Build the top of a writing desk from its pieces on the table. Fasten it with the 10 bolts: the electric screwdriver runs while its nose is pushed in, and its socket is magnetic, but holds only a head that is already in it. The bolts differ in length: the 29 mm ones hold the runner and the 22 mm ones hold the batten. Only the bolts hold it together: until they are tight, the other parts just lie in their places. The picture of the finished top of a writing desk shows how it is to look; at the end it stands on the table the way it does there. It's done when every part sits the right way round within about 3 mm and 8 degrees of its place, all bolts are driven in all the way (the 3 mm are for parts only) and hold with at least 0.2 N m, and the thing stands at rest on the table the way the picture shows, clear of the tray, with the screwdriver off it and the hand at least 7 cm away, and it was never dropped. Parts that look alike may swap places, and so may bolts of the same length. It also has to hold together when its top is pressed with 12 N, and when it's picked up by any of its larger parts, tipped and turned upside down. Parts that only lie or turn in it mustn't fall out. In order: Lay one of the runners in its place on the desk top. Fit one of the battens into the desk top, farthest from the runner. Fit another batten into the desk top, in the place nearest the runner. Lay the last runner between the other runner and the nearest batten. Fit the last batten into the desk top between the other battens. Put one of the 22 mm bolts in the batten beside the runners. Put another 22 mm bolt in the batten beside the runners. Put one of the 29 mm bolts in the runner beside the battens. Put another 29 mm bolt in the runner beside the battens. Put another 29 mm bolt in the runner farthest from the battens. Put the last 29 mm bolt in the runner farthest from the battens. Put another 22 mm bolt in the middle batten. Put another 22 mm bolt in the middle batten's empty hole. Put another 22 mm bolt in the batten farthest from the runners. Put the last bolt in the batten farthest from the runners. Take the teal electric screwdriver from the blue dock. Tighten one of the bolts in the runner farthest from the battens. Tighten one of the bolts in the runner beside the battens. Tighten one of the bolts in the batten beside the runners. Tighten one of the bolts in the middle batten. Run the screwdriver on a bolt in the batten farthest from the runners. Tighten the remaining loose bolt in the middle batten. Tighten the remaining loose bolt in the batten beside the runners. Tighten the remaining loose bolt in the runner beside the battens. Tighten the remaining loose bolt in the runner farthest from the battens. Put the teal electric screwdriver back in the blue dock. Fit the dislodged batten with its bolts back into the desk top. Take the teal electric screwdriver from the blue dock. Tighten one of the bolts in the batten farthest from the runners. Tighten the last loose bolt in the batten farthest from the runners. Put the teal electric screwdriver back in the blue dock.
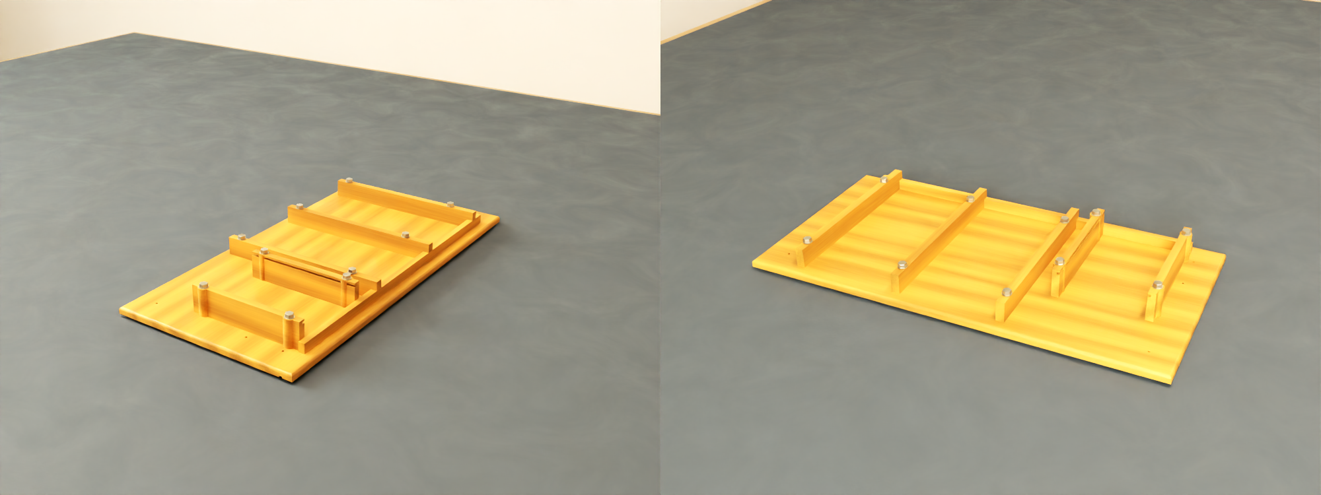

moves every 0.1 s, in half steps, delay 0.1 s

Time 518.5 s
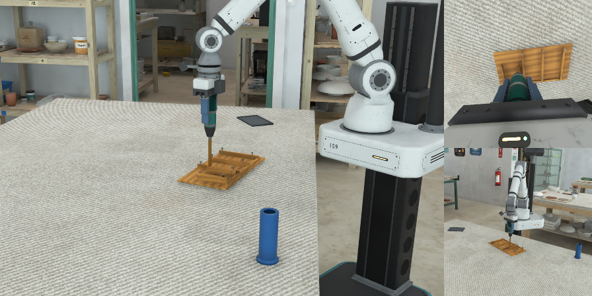C517 R489607642500600499543501590035e560488656

R499498498
hold
hold
hold
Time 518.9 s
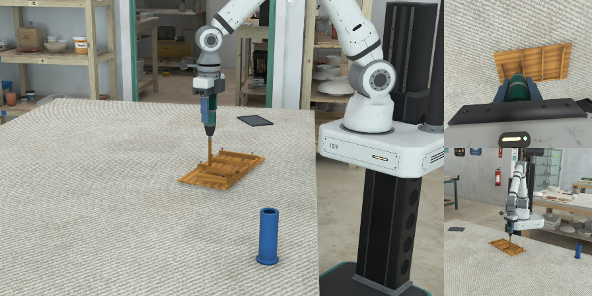C517 R489606642501600499544500590035e560487656

hold
hold
hold
hold
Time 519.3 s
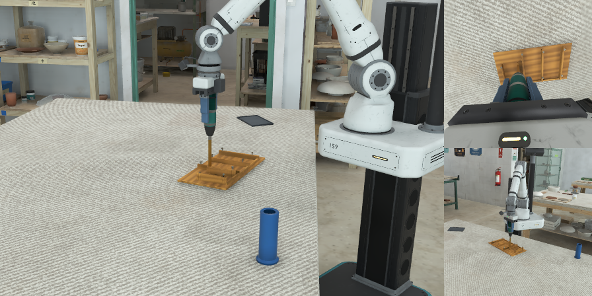C517 R489606642501600499544500590035e560487656

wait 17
R500502500
hold
R500500500500498500500
R500500500500490500500
R500498500500488500500
R500494500500492500500
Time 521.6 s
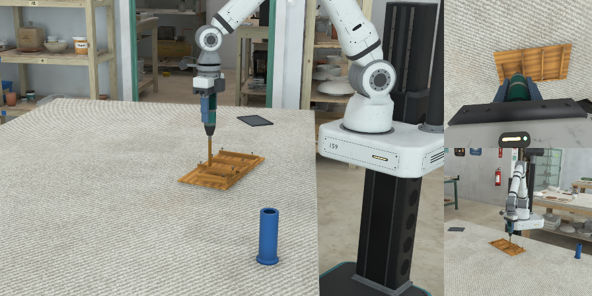C517 R489606642501600499541500591035e561487656

R500492500
R500488500
R500488500
hold
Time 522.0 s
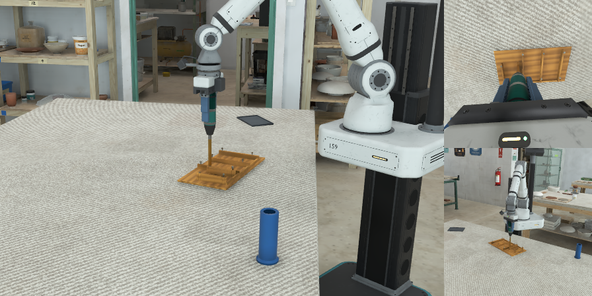C517 R489605642501600499538500593035e561487656

hold
hold
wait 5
R504492500
R512486500500502500500
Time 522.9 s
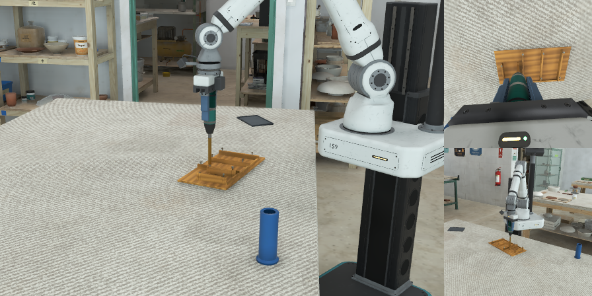C517 R489605642501600499538500593035e561487656

R530480500498504501500
R552478499498504501500
R564482499
R563492497500502500500
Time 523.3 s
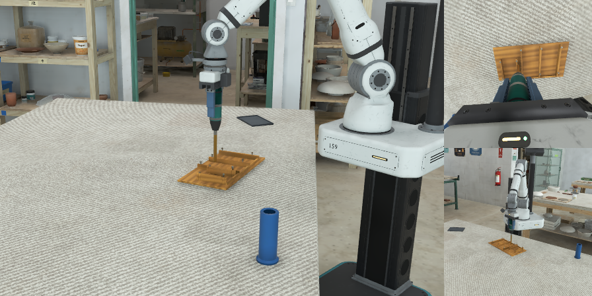C517 R495602642500600499540501592035e568484657

R544502496
R526506497
hold
R502500499
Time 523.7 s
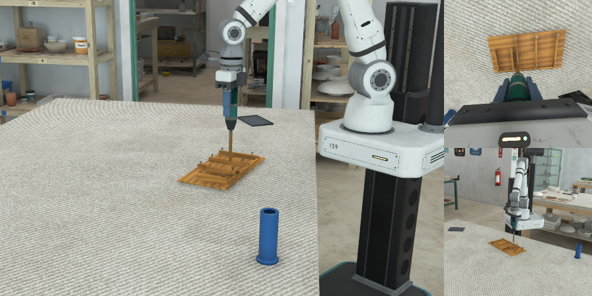C517 R505602641500600499541501591035e574481658

hold
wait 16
R503502498
R505506497
R505508497
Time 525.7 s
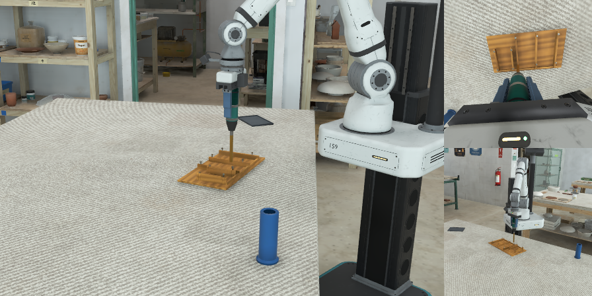C517 R505602641500600499541501591035e574481657

R504508495
R503506496
R502504499
R501504502
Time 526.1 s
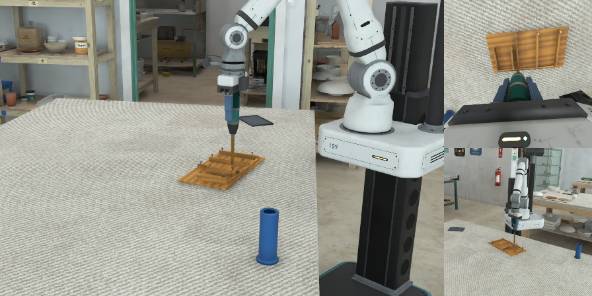C517 R506604640500600499541501591035e573481657

hold
R500502500
hold
R502500499
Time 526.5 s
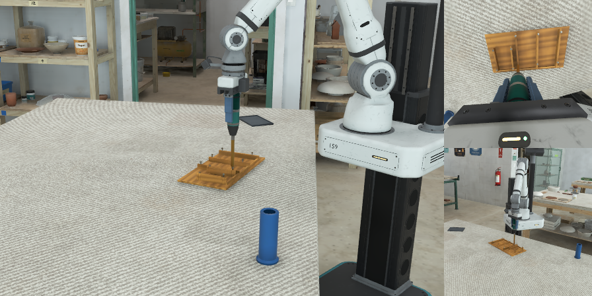C517 R506605640500600499541501591035e573481657

hold
R503500501
hold
R502500503
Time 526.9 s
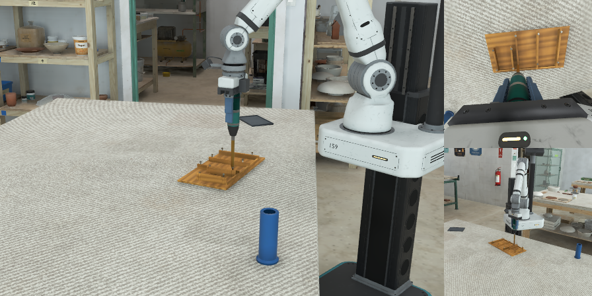C517 R506605640500600499541501591035e573481657

R501500502
hold
hold
hold
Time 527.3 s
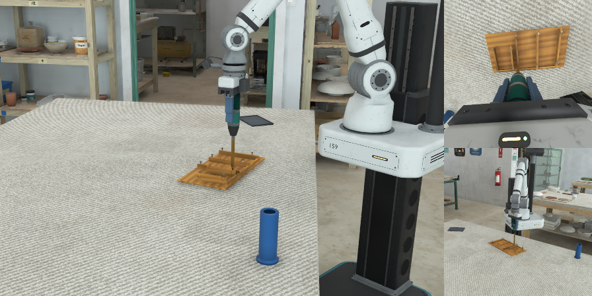C517 R506605640500600498541502591035e573481657

hold
hold
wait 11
R503504501
hold
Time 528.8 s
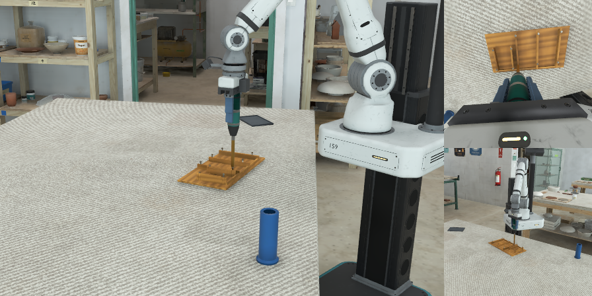C517 R506605640500600498541502591035e573481657

R504506503502500499500
hold
R501506502
hold
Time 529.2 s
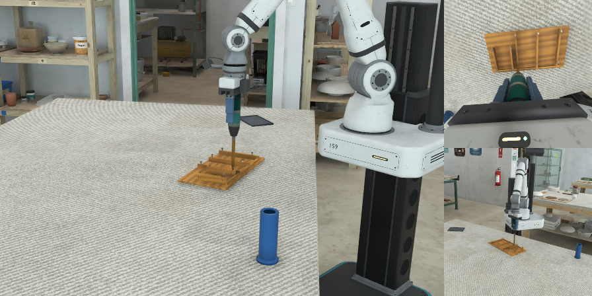C517 R506606640500600499541501591035e573481657

hold
R501504502
R501506502502502499500
hold
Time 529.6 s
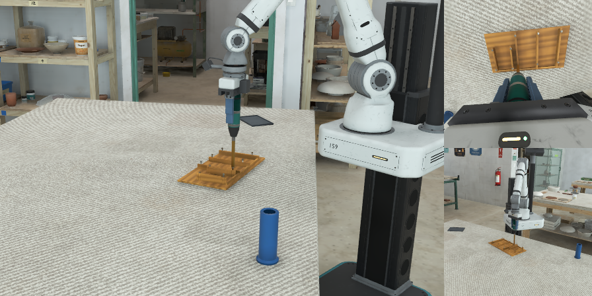C517 R506606640500600498541502591035e572481657

R500506500
hold
R501506502
hold
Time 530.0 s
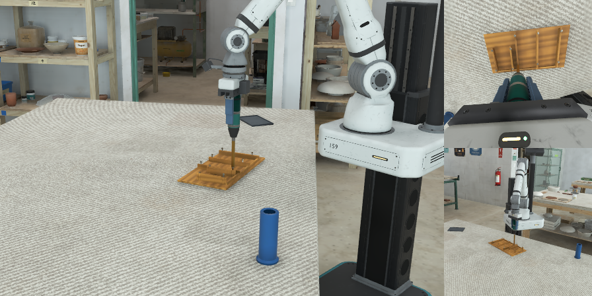C517 R506607640500600498541501591035e572482657

hold
R501506502
hold
hold
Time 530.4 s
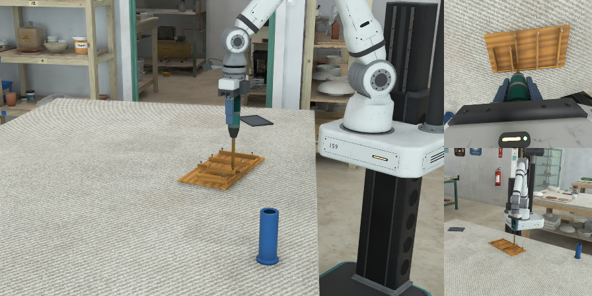C517 R506607640500600498541502591035e572482657

R503506501502502499500
hold
R501506502
R501506502
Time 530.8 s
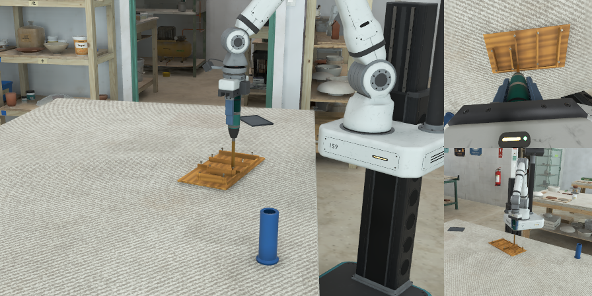C517 R506607640499600498542502591035e572482657

hold
hold
R501506502
R501508502
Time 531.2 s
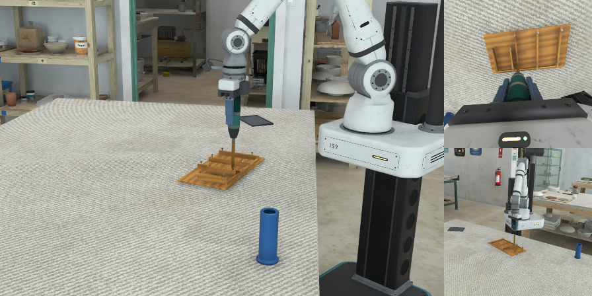C517 R506607640500600498542502591035e572482657

hold
R503506501502502499500
hold
hold
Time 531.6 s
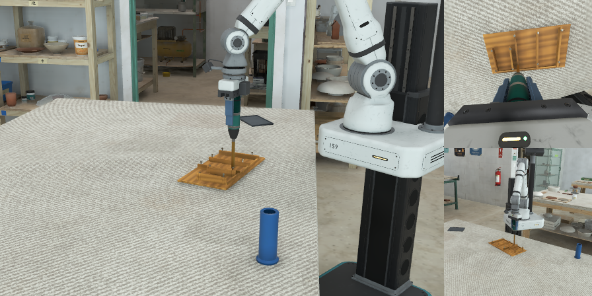C517 R506608640500600498543502590035e572482657

R501506502
hold
hold
R503508501
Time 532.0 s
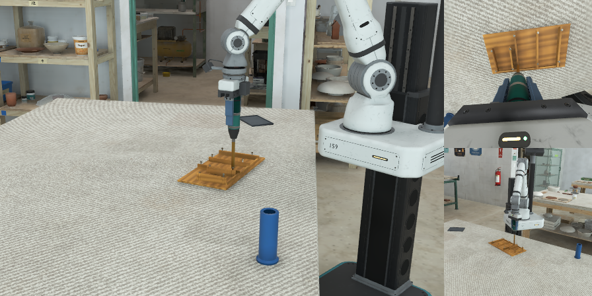C517 R506608640500600498543502590035e572482657

hold
R501506502
R501506502502502499500
hold
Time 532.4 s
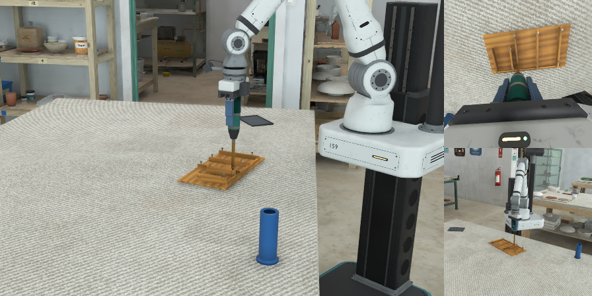C517 R506608640500600498543502590035e572482657

hold
hold
hold
R501508502
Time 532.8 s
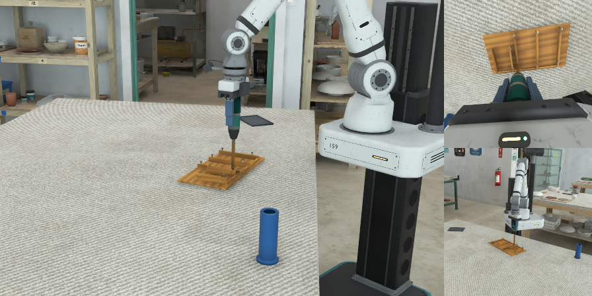C517 R506608640500600498544502590035e572482657

hold
hold
hold
hold
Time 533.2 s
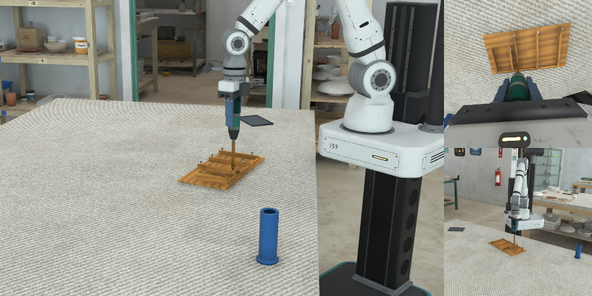C517 R506608640500600498544502590035e571482657

hold
R501506502502502499500
hold
hold
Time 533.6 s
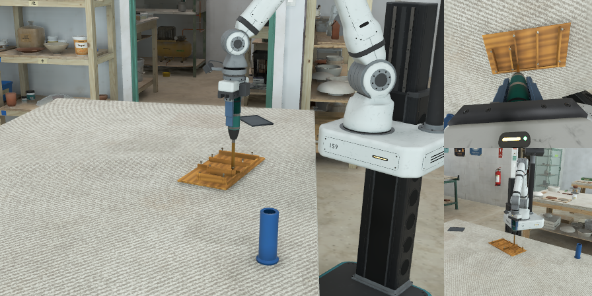C517 R506608640500600498544502590035e571482657

R500508500
hold
R501506502
hold
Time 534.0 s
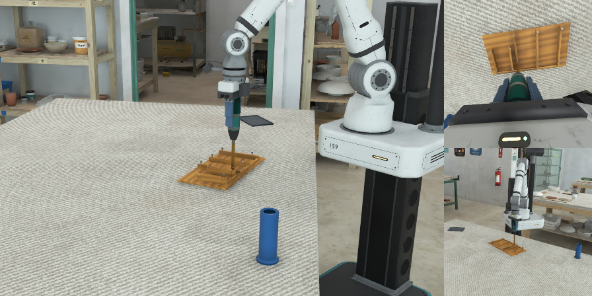C517 R506609640500600498545501590035e571482656

R500498500500500500500
hold
hold
hold
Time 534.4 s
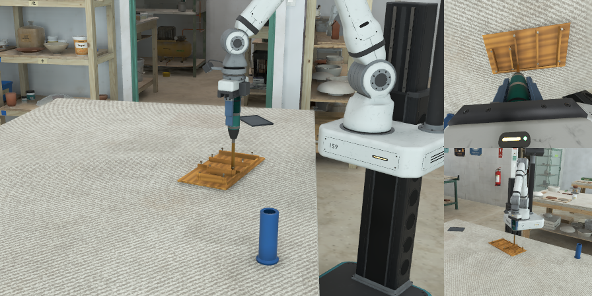C517 R506608640500600498544502590035e571482657

hold
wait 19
R500502500
hold
R500500500500494500500
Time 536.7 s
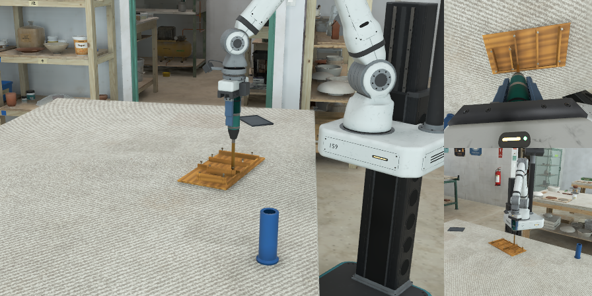C517 R506608640500600498544502590035e571482657

R500498500500488500500
R502496499500490500500
R502494499
R502490499
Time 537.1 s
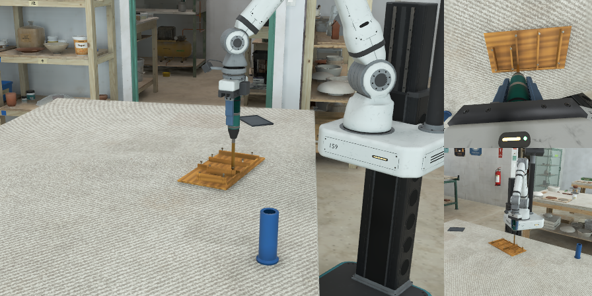C517 R506608640500600498539502592035e572482657

R502488499
hold
R500496500
hold
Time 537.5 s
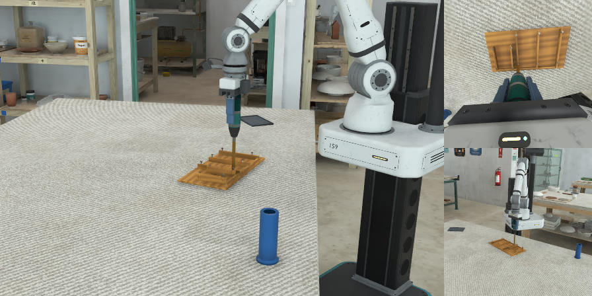C517 R507606640500600498538502592035e573481657

hold
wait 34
R500494500
R499488503
R500480509
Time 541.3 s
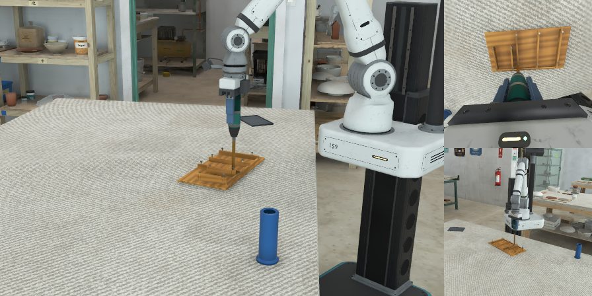C517 R506606640500600498538502592035e573481657

R506474519500502500500
R514474538
R523482558502504499500
R528492567
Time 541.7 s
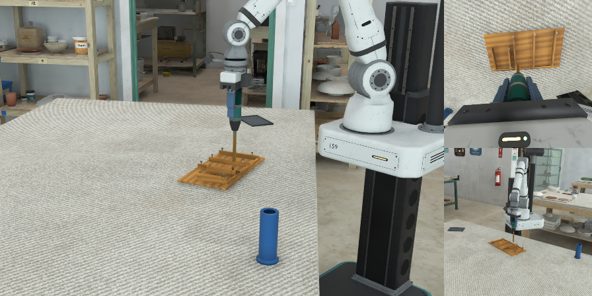C517 R508601646500600498539502592035e579479660

R522498561
R515500547
R508502527
R505504513
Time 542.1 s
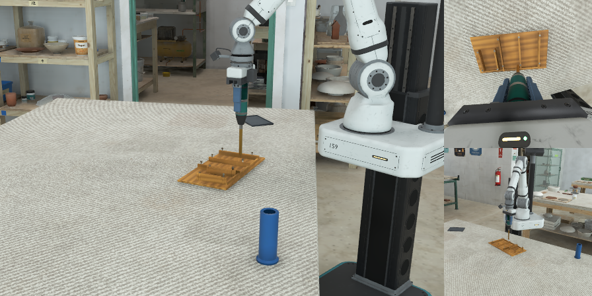C517 R512601657500600499541501591035e581478663

hold
hold
hold
hold
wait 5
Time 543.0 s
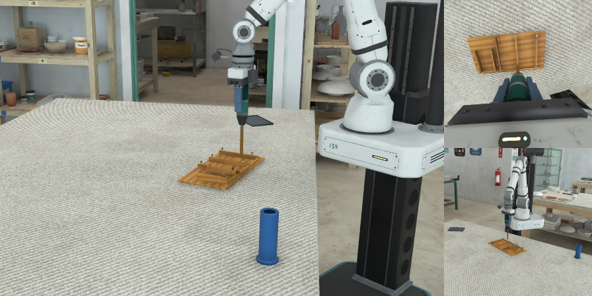C517 R513602658500600499541501591035e581478664

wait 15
R502498499
R503502496
R504506495
R506508494
R505508497
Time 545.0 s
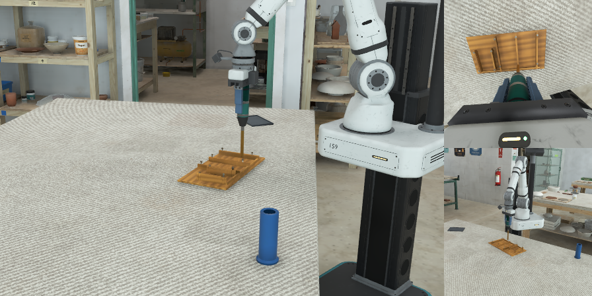C517 R513603658500600499541501591035e581478663

R503506498
R502504499
R500502500
R500502500
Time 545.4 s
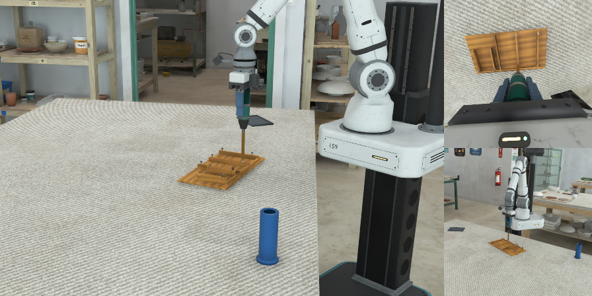C517 R514605657500600499541501591035e580478663

R500502500
hold
hold
R501498502
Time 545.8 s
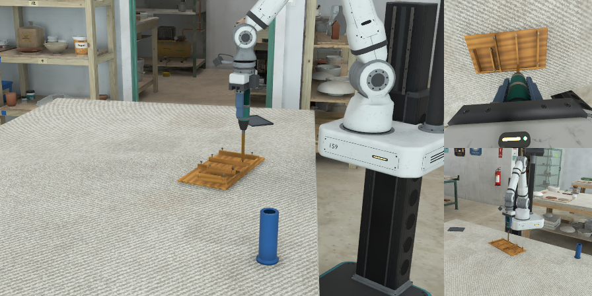C517 R514606657500600499541501591035e579479663

hold
R499498503
hold
hold
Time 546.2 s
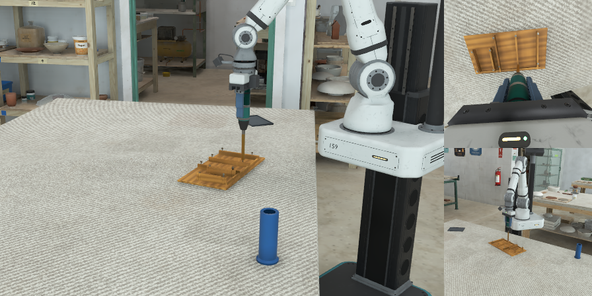C517 R514606658500600499541501591035e579479663

hold
hold
hold
hold
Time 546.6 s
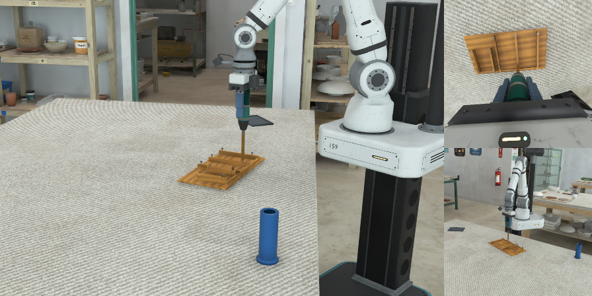C517 R514606658501600499541501591035e579479663

hold
hold
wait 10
R503498501
R503502501
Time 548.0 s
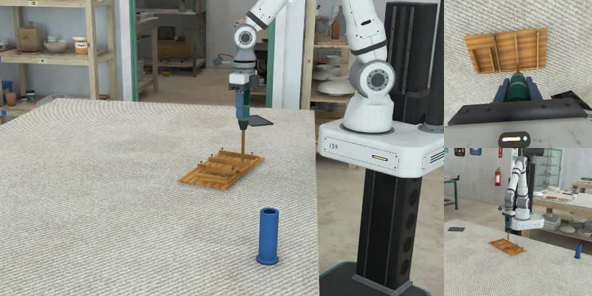C517 R514606658500600499541501591035e579479663

R503506501
R503508501
R503508501500500500500
hold
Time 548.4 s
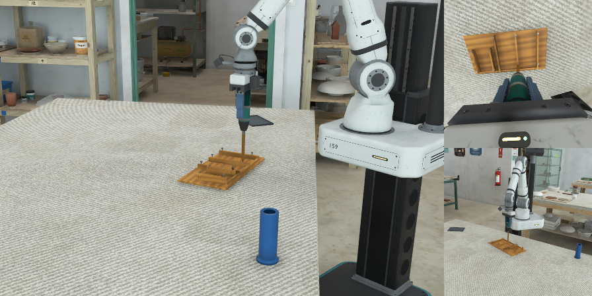C517 R514607658500600499541501591035e579479663

hold
R500506500
R500506500500502500500
hold
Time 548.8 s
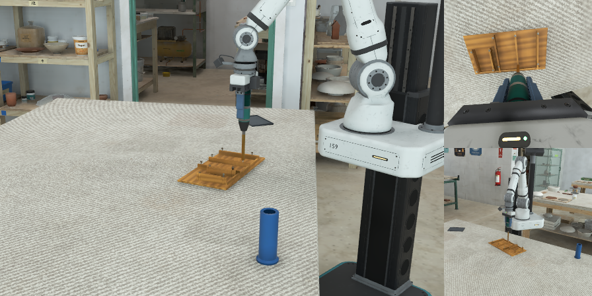C517 R514607658500600499541501591035e579479663

R502508499
hold
R500506500
hold
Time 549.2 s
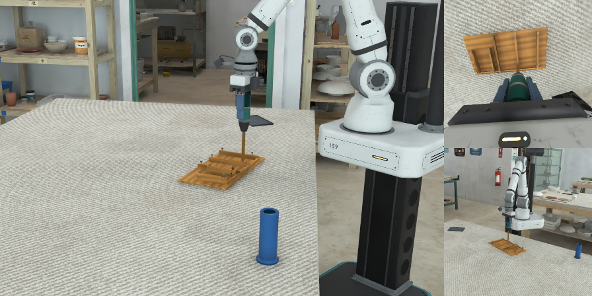C517 R514607658500600499541501591035e579479663

hold
R500508500
hold
R500506500500502500500
